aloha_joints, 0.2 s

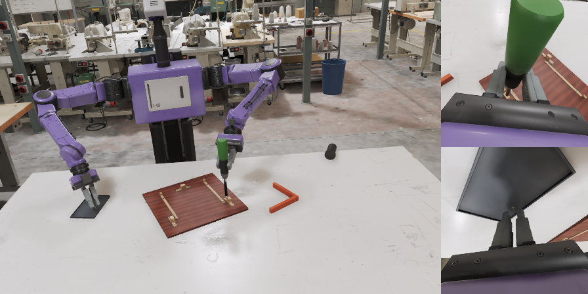R joints 103 76 57 105 -81 -46 13, 549 -347 791, 45 23 -86, -47 88 0, 12. L joints 109 52 57 107 30 25 63, 641 144 917, 76 -43 -49, -50 -87 0, 31. Torso joints 670. Base. Camera 1825 -63 1562, -89 15 -43, 20 98 -7
[1.894, 0.914, 1.000, 1.875, 0.518, 0.428, 1.092, 0.33, 1.797, 1.323, 0.988, 1.832, -1.416, -0.795, 0.234, 0.12, 0.670, 0.000, 0.000, 0.000]

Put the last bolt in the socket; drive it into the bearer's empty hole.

[1.894, 0.917, 1.002, 1.878, 0.515, 0.430, 1.093, 0.00, 1.797, 1.324, 0.987, 1.834, -1.419, -0.793, 0.237, 0.12, 0.670, 0.000, 0.000, 0.000]
